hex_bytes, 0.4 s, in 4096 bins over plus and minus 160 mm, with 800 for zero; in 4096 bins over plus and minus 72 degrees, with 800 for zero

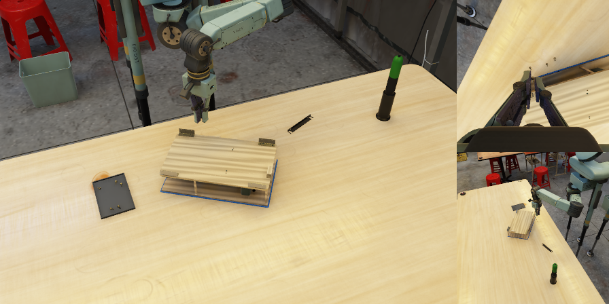R -103 842 1068, 0 100 0, 85 0 -52, 6. Base. Camera 1713, -2 68 73, 100 3 0

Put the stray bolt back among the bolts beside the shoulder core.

7CE8BAA76809804665F4F800800800
